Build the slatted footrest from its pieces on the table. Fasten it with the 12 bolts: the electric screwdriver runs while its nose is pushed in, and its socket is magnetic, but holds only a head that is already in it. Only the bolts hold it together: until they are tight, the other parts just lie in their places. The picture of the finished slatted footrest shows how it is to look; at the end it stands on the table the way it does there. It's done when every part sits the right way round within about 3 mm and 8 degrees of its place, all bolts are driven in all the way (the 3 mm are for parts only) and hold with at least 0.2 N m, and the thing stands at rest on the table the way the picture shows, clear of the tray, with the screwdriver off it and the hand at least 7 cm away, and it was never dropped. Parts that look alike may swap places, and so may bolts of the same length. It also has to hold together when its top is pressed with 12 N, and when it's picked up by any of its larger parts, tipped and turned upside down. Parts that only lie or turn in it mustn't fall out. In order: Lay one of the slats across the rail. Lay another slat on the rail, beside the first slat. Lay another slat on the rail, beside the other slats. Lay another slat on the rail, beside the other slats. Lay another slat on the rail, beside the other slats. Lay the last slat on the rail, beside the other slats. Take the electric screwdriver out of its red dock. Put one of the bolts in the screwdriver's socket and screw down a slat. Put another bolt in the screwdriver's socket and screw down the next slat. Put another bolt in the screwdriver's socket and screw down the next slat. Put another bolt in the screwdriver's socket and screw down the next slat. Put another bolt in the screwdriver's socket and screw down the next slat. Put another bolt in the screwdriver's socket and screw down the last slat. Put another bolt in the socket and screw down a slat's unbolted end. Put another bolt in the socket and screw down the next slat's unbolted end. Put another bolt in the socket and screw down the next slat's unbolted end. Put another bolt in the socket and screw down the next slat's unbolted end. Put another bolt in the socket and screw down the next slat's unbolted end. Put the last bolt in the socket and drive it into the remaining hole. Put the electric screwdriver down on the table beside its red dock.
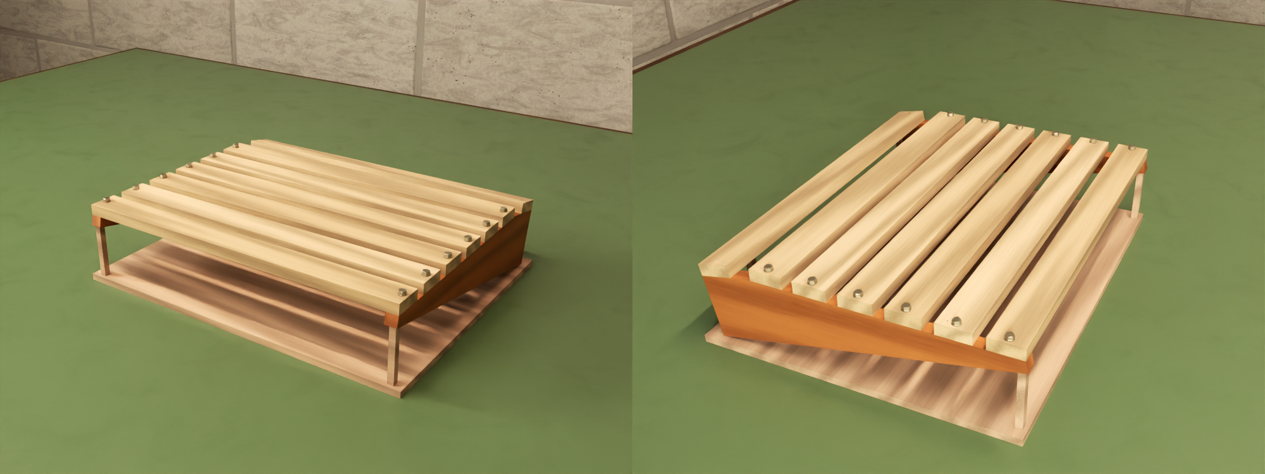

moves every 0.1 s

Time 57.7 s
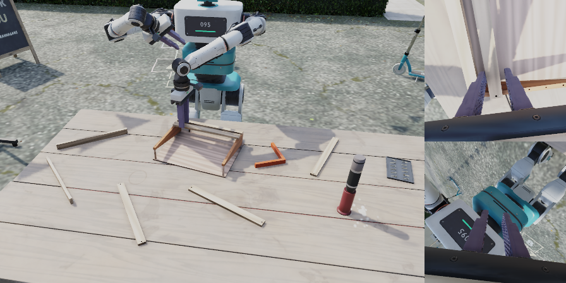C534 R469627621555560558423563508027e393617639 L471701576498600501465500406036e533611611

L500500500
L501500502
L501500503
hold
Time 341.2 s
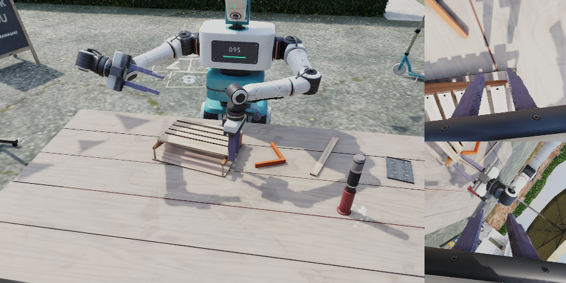C534 R458630523595529487532414540043e411645596 L524703519497600500466499406043e592637548

L498508501
L497503501
L496501501
L496500502
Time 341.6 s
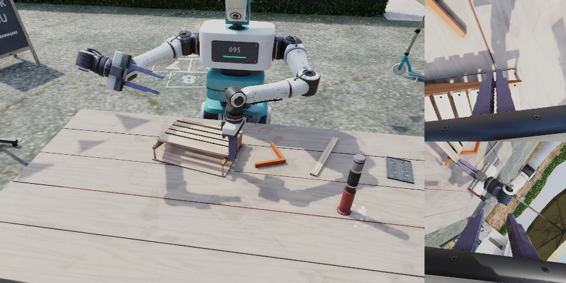C534 R458630523595529487532414540043e411645596 L523705519497600500466499406005e591639548

L497500502
L498500501
L498500500
L498500500
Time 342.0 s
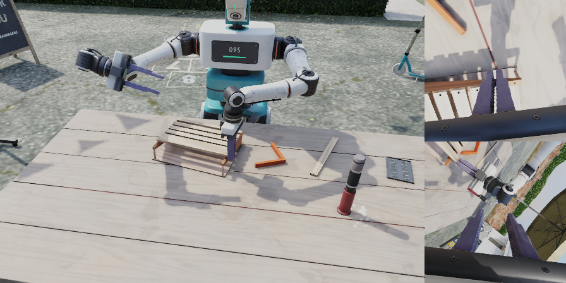C534 R458630523595529487532414540043e411645596 L522705519497600500466499406005e590639548

L498500501
L498500501
hold
L499500501
L501500500
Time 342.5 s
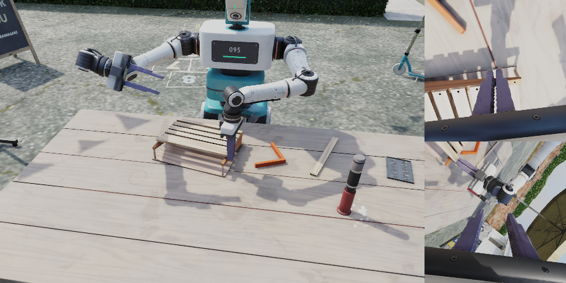C534 R458630523595529487532414540043e411645596 L521705520497600500466499406005e590638548

L504498499500500501531
L504492498
L503487499
L502490500
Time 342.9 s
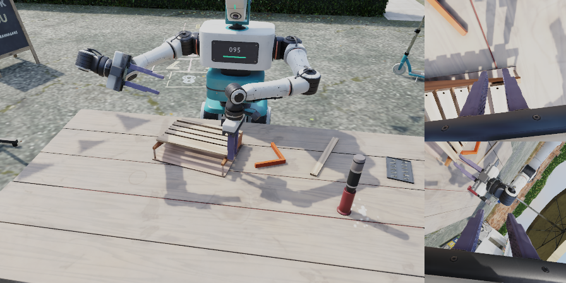C534 R458630523595529487532414540043e411645596 L522702519496600500466499406028e592637548

hold
L500500499
hold
hold
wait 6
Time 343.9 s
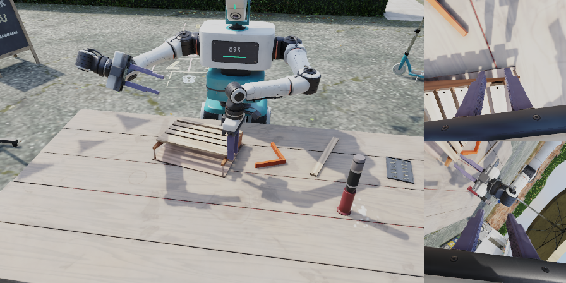C534 R458630523595529487532414540043e411645596 L523701519496600500466499406036e592637548

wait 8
L499500500
L496500501
L491500503500500499500
L485500504
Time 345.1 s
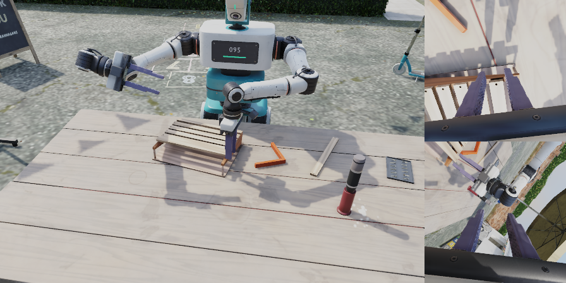C534 R458630523595529487532414540043e411645596 L520701520497600500466499406036e590637548

L482500505
L485501504500501500500
L491500504
L498500507
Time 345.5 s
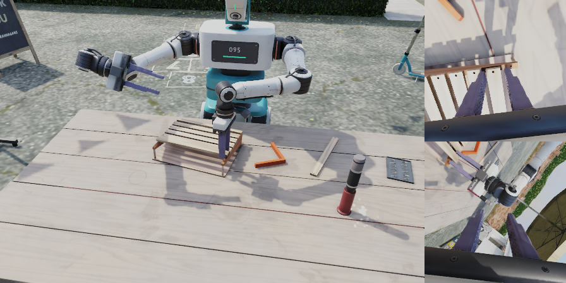C534 R458630523595529487532414540043e411645596 L514701522498600500465499406036e584637548

L502500508
L503500505
L500500501
L497500494
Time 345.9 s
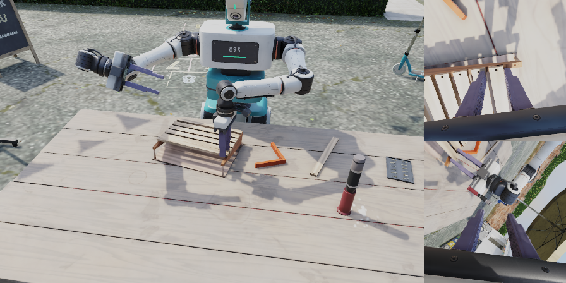C534 R458630523595529487532414540043e411645596 L515701523497600500465499406036e585637548

L496500490
L497500493
hold
L501500502
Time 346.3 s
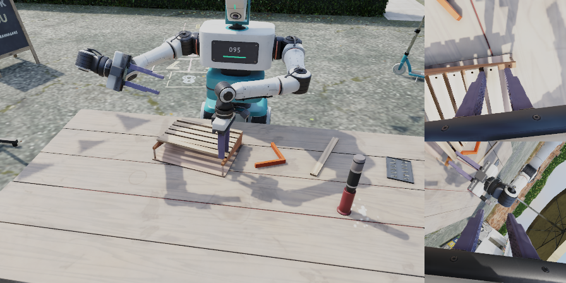C534 R458630523595529487532414540043e411645596 L514701521497600500465499406036e583637548

L502500504
hold
hold
hold
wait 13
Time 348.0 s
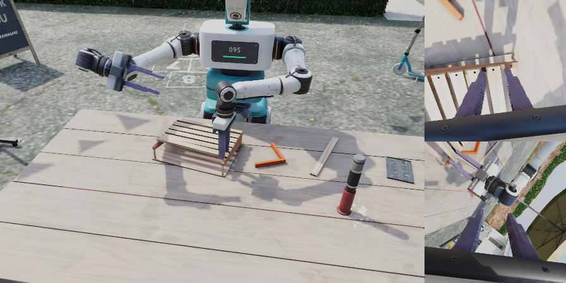C534 R458630523595529487532414540043e411645596 L514701522497600500465499406036e584637548

L498499501500500500505
L494495503
L487493505501500501500
L477495509502500504500
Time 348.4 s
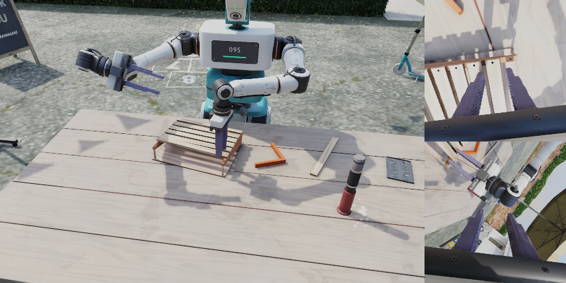C534 R458630523595529487532414540043e411645596 L512699523497600501465499406041e582636549

L467498513503500508497
L459499517504500511500
L455499518505500512500
L454499519505500512507
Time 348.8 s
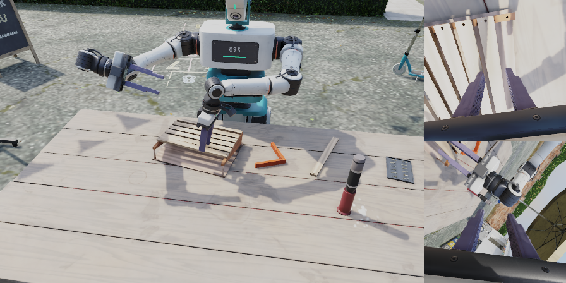C534 R458630523595529487532414540043e411645596 L495699529483598506465500406041e575638550

L454499519504500512500
L453499519504499513500
L456500518504499512500
L461501515504500510500
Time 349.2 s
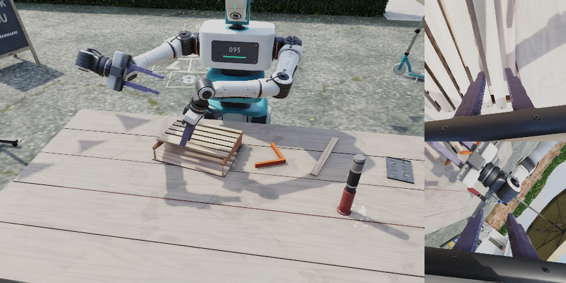C534 R458630523595529487532414540043e411645596 L473699538464592513466500406038e567643552

L470502511502500507500
L481504507501500503503
L490504504500500501500
L496503502500500501495
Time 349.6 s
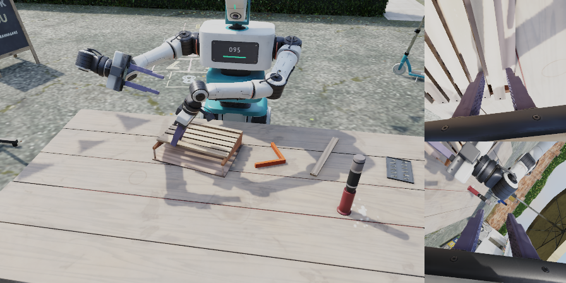C534 R458630523595529487532414540043e411645596 L466700541460591515466500406041e561644555

hold
hold
L500500500500500500505
L500500500
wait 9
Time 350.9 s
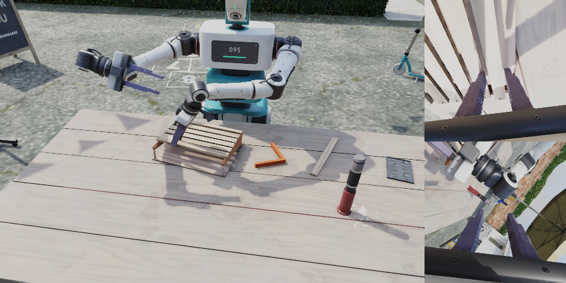C534 R458630523595529487532414540043e411645596 L466700541460590515466500406036e561645555

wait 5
L500500498
L499501496499500500500
L499501499
L502500506
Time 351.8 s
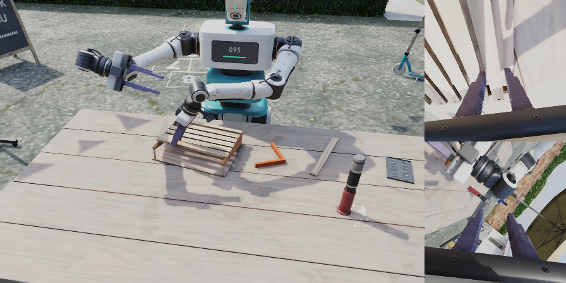C534 R458630523595529487532414540043e411645596 L465701540460590514466499406036e561645555

L503500507
L502500504
L499500497
L496501491
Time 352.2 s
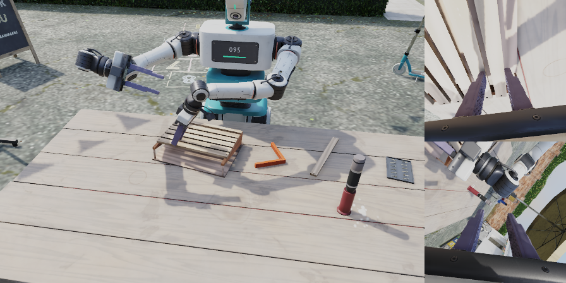C534 R458630523595529487532414540043e411645596 L466701542460590514466499406036e562645554

L496501490
L498500495
L500500499
L501500501
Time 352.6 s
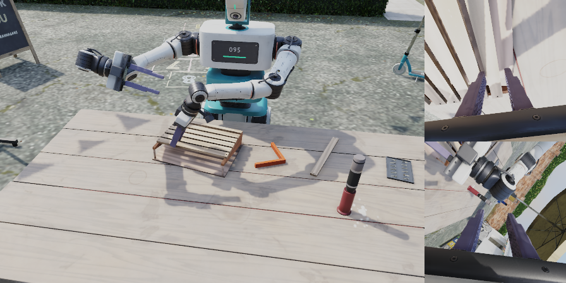C534 R458630524595529487532414540043e411645596 L465701540460590515465500406036e560644555

L501500502
hold
hold
hold
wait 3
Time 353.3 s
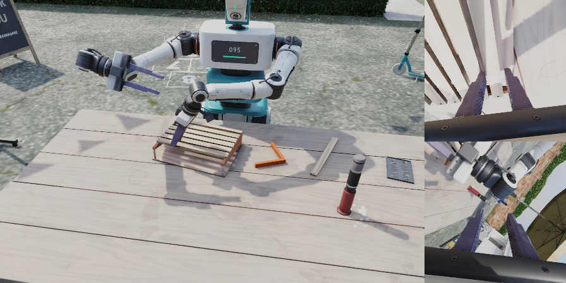C534 R458630523595529487532414540043e411645596 L465701540460590514466499406036e561645555

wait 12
L500499500500500500508
L500494500
L502488500500501500514
L509480499499503500500
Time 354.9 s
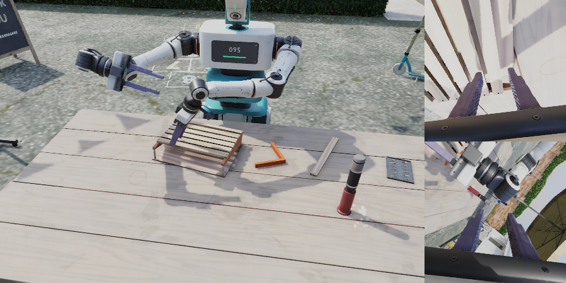C534 R458630523595529487532414540043e411645596 L466697540460591515464499407050e561643554

L519476498498506499500
L534481498497511499500e525495491
L545489497497516499500
L551493495496518498500
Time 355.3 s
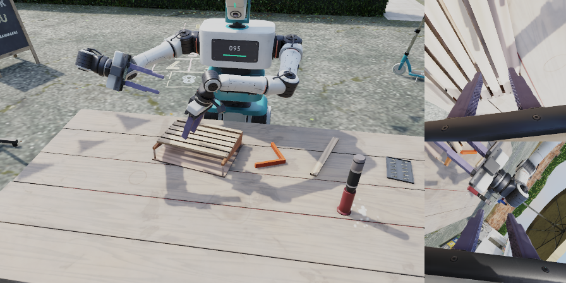C534 R458630523595529487532414540043e411644596 L482690539464592517448495415050e572641551

L552495495496518498500
L551495495496518498500
L551497495496518498500
L552498494496518498500
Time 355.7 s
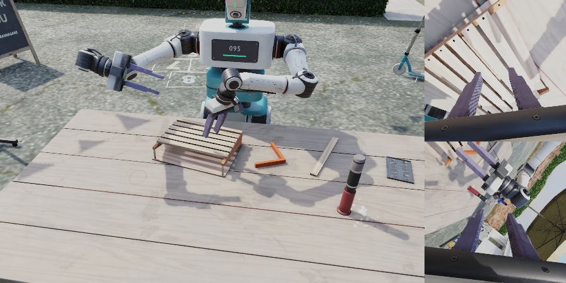C534 R458630523595529487532414540043e411644596 L501688537470594518430491430050e589640549

L552499494496518498500
L551500494496518497500
L551501494496517497500
L551503493496517498500
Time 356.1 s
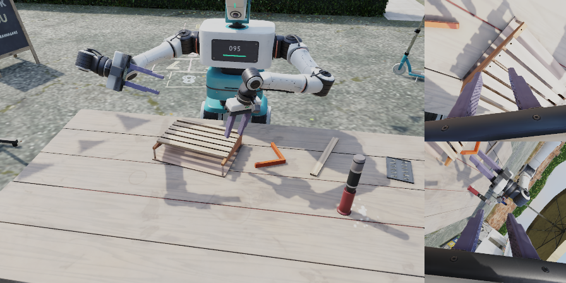C534 R458630523595529487532414540043e411644596 L526688534479596519412489454050e605639550

L551505493496518498500
L551506494496518498500
L550508495496517498500
L550510495496517498500
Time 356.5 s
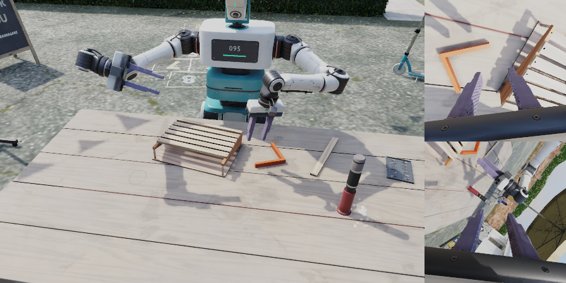C534 R458630523595529487532414540043e411644596 L548691531486597517403489480050e620640555

L549511494496517498500
L549512493496517498500
L549513494496517498500
L549514494495517498500
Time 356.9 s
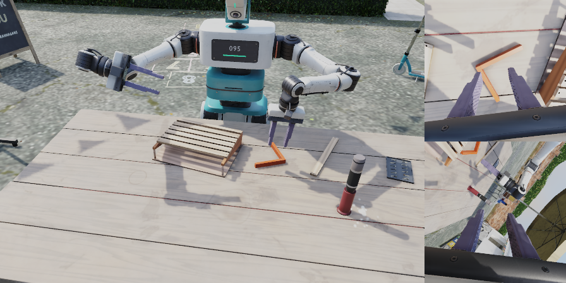C534 R458630523595529487532414540043e411644596 L567695529491599514400491503050e634641563

L548515494495517498500
L548516494496517498500
L548517494496516498500
L548518495496516498500
